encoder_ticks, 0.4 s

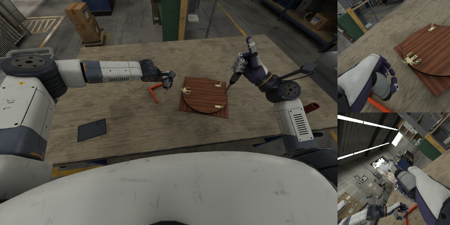R joints -15 43 24 120 126 -36 20, 467 -287 333, 22 97 9, 96 -23 17, 0, tips 68 94 80, 22 35 64, 5 32 59, -11 29 55, -27 35 67. L joints 86 18 -107 89 60 -37 64, 570 -77 96, -12 -23 -97, -87 48 -1, 0, tips 18 -38 107, 19 -57 108, 6 -43 74, -10 -40 66, -21 -39 60. Torso joints 670. Base. Camera 116 -8 604, 49 -6 -87, -13 -99 0
1883,2542,2318,3411,3478,1642,2274,0,68,94,80,22,35,64,5,32,59,-11,29,55,-27,35,67,3024,2257,833,3066,2729,1623,2777,0,18,-38,107,19,-57,108,6,-43,74,-10,-40,66,-21,-39,60,670,0,0,2048

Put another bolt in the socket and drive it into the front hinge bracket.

1882,2544,2320,3412,3477,1642,2276,0,64,96,80,22,36,61,5,36,56,-11,31,51,-28,37,63,2982,2256,811,2894,3023,1730,2320,0,17,-38,106,19,-56,108,6,-44,74,-10,-40,67,-21,-39,59,670,0,0,2048
